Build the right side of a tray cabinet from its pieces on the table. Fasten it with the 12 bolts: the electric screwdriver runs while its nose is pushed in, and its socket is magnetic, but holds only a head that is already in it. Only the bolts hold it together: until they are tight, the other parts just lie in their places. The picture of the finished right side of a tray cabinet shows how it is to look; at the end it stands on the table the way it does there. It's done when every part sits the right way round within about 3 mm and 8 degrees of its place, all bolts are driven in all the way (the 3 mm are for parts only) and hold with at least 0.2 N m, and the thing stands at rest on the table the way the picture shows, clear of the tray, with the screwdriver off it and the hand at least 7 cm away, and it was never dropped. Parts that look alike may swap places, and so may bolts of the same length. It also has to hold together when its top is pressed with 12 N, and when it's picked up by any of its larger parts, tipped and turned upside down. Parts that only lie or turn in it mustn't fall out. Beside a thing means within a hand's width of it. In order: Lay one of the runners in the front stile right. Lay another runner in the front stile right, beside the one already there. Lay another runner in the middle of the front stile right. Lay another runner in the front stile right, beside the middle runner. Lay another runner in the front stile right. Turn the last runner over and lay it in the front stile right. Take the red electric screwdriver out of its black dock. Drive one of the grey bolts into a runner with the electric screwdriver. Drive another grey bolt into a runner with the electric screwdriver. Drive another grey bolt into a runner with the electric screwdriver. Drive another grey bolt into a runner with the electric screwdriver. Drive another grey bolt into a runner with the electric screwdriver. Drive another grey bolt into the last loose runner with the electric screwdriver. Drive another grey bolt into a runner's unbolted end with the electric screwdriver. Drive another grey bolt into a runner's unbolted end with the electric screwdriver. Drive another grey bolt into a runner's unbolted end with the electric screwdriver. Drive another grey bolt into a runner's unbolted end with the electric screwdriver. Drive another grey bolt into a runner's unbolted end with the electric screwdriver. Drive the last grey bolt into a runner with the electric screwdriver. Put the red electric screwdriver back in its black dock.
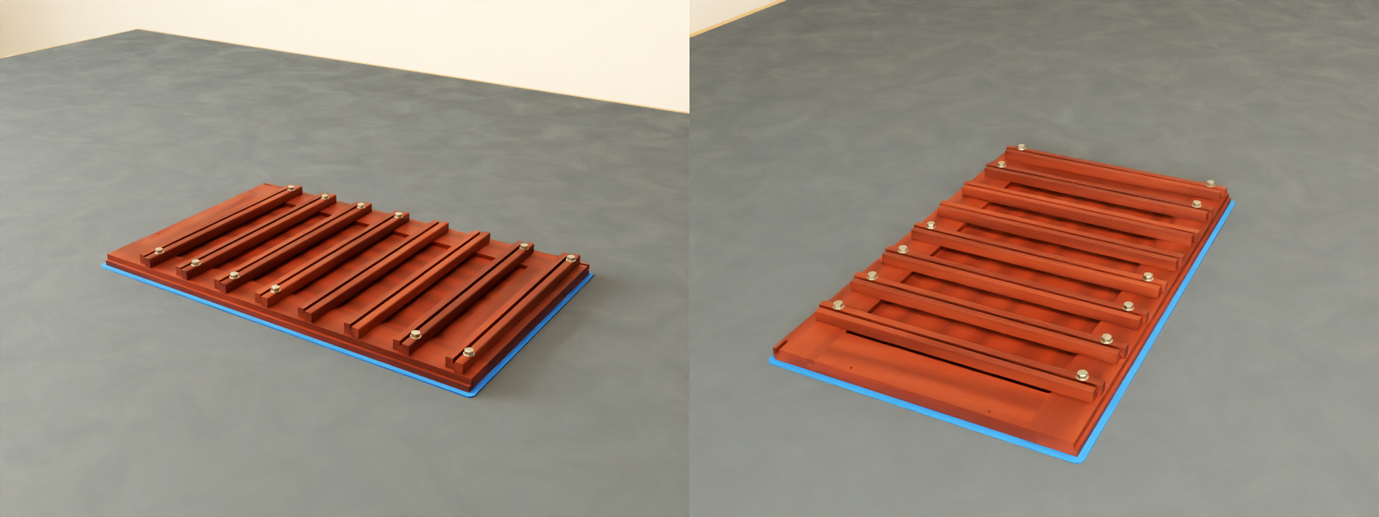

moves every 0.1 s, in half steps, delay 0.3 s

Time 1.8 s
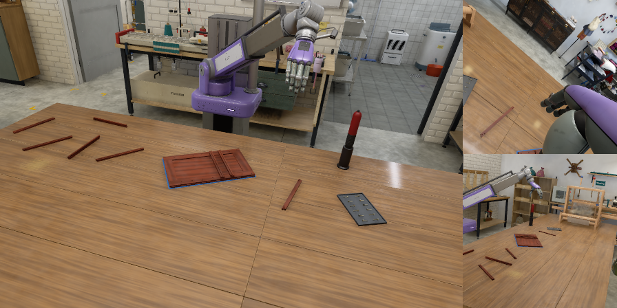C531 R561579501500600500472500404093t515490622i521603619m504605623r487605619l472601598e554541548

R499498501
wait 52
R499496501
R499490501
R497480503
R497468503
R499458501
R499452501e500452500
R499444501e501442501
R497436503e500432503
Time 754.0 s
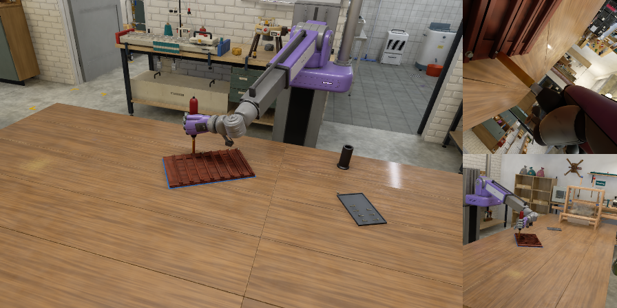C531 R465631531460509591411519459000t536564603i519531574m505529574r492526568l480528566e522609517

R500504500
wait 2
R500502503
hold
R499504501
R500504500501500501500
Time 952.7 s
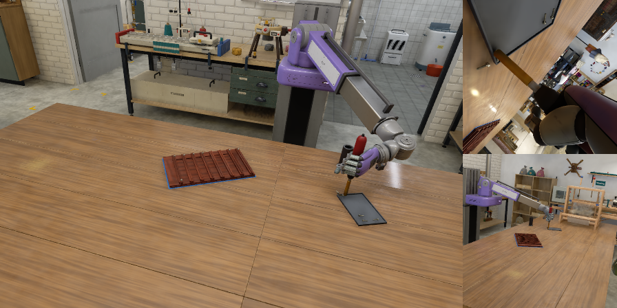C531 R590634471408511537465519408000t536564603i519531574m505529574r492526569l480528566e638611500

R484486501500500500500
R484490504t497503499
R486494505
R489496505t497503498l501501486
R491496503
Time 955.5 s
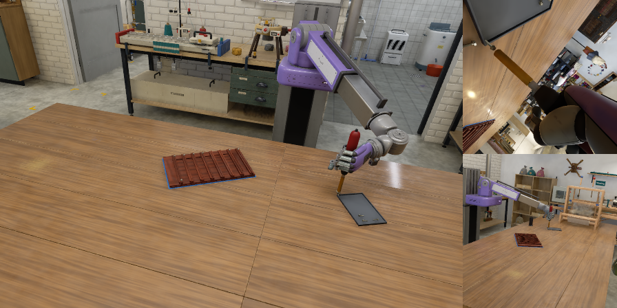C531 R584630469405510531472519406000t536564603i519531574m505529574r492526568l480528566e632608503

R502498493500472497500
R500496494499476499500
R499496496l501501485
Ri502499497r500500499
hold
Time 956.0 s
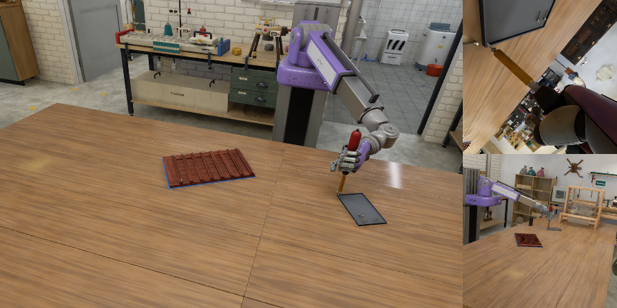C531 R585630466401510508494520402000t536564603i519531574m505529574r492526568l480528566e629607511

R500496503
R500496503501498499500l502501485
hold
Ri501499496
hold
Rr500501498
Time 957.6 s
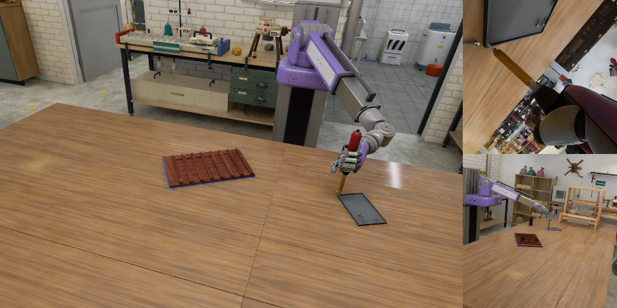C531 R585630464401510501501520402000t536564603i519531573m505529574r491526568l480528566e627607514

R499500501
R499500501
R499502501
hold
R499502501r500500498
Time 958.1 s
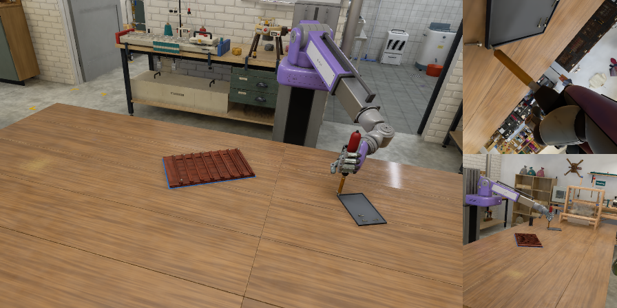C531 R584631465401510501501520402000t536564603i519531573m505529574r491526569l480528566e627608514

hold
R499500501
Ri501500497
hold
hold
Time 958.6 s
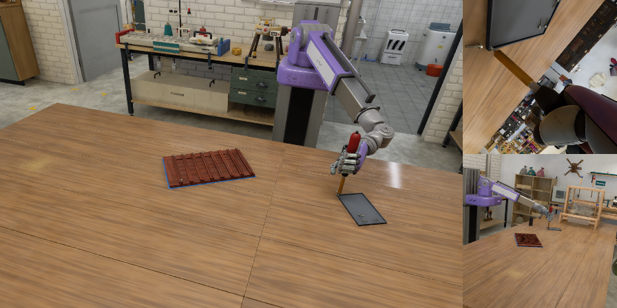C531 R584631464401511501501520402000t536564603i519531573m505529574r491526568l480528566e627609514

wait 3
Ri502499497
Rr501500499
Rl503501485
R499494501i501499497
R499490501
R497486497
R497488494
R497492494r499500498
hold
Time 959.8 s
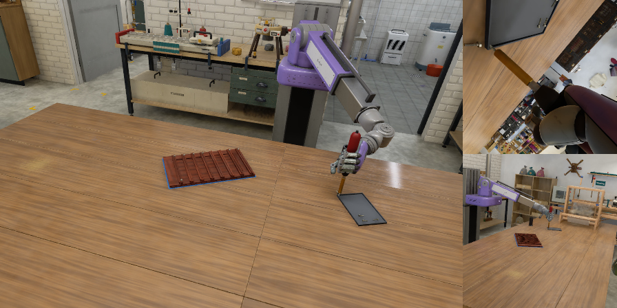C531 R584630464401510501501520402000t536564603i519532574m505529574r492526568l481528566e627608513

Rl502501486
hold
Ri500498497
Rr500501499
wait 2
Rl501501486
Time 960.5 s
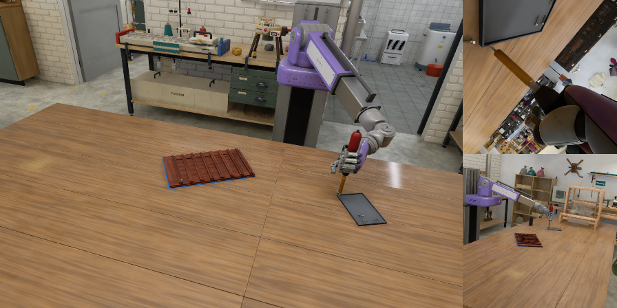C531 R584630463401510501501520402000t536564603i519531574m505529574r492526568l480528566e627607513

Ri501499496
hold
R499492504r499500498l502501486
R497488503
R490480501499502499500
R477476497499504499500r500499498
R451472492499508499500i501500497
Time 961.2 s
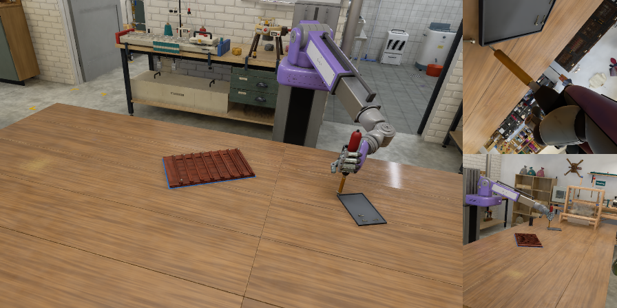C531 R584629463401510501501520402000t536564603i519531573m505529574r491527568l480528566e627607513

R424472484501510499500
R406474483500512500500
R401478484499512499500
R397480488499512499500
R393480490499514499500
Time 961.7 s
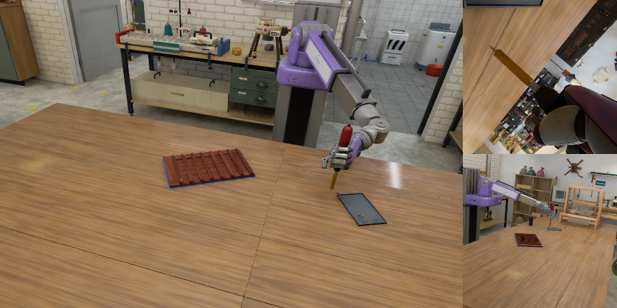C531 R573624461401510507495520402000t536564603i519532574m505529574r491526568l480528566e621603509

R393480495500514500500
R395482498500514500500
R394486502500512500500
R394490505499512499500
R397490511499512499500
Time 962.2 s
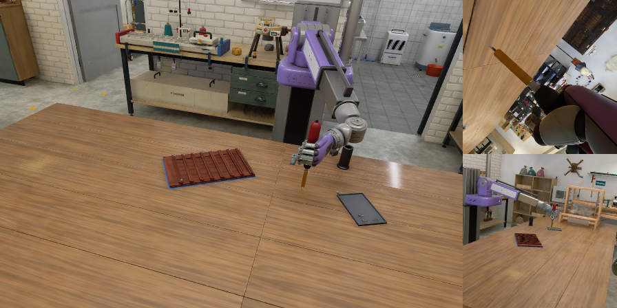C531 R545619459402510520482520404000t536564603i519532573m505529574r491526568l480528566e597599500

R398490515499512499500i501499497
R399492519500512500500
R399496522500512500500l502502487
R398500524499512499500
R396500525499512499500r501500499
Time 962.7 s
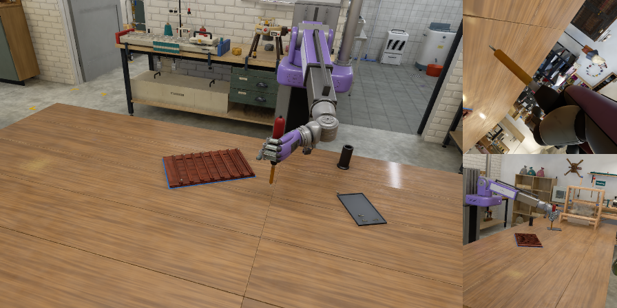C531 R522618461405510529473519406000t536564603i519532574m505529574r491526568l480528566e581598497

R395500529499512499500
R396500533500512500500
R399502536500510500500
R400504538499510499500
R403510541499512499500r499500498
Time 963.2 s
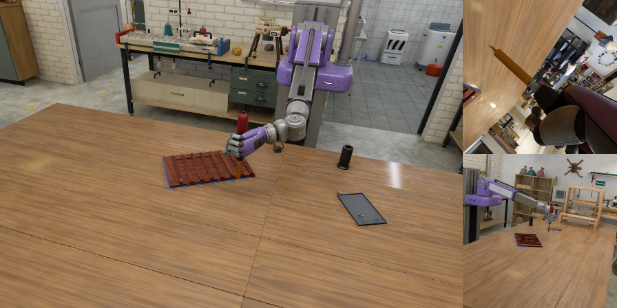C531 R493618468409510541462519410000t536564603i519532574m505529574r492526568l481528566e556598497

R404514545499512499500
R413516542500510500500
R422514537499510501500
R446514524i501498496
R470518515499504499500
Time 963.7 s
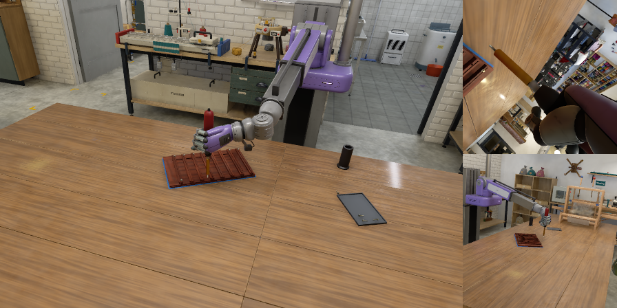C531 R472621478413510549454519413000t536564603i519532574m505529574r492526568l481528566e539600499

R490516507l501501486
R497512503
hold
R501500501
hold
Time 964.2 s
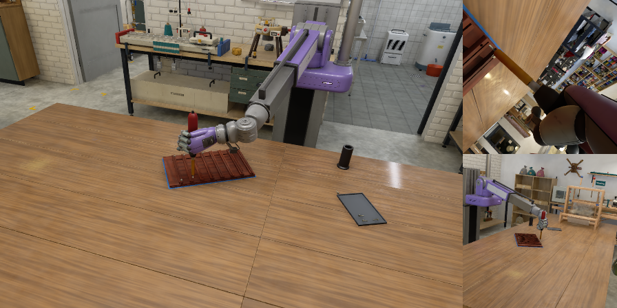C531 R462626482415509552450519415000t536564603i519531573m505529574r492526568l480528566e528605501

hold
Ri501499497l502501486
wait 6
R500496503
R497498506
R497498508i501500496
R496500510
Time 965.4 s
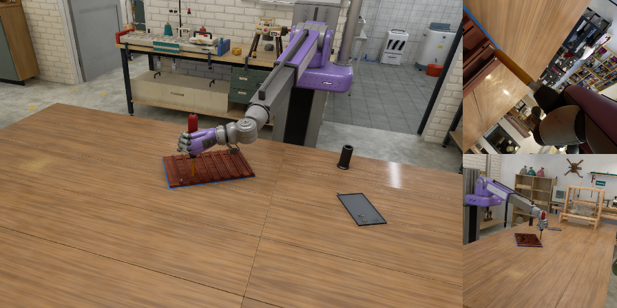C531 R462626482415509552450519415000t536564603i519531574m505529574r492526568l480528566e528606501

R496498510
hold
Ri501499497
hold
hold
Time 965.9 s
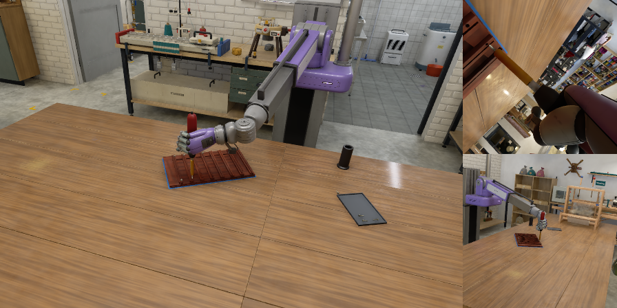C531 R461626484415509552450519415000t536564603i519532573m505529574r492526568l480528566e528606503

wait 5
R501498501
Rl502501485
R500500503
hold
R500498503
Rr500500499
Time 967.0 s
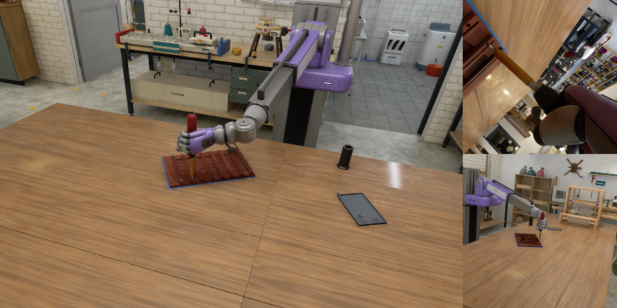C531 R461627484415509552450519415000t536564603i519532574m505529574r492526568l480528566e528606503

R501498501
hold
R501500501
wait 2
R499498501
Ri501498497
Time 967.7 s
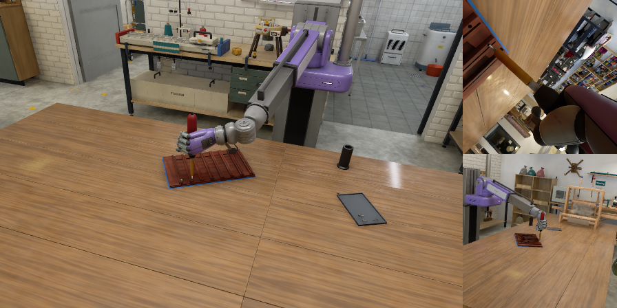C531 R461627484415509552450519415000t536564603i519532574m505529574r492526568l480528566e528607503

R500500503
hold
hold
hold
hold
R501500501i501499496l501501486
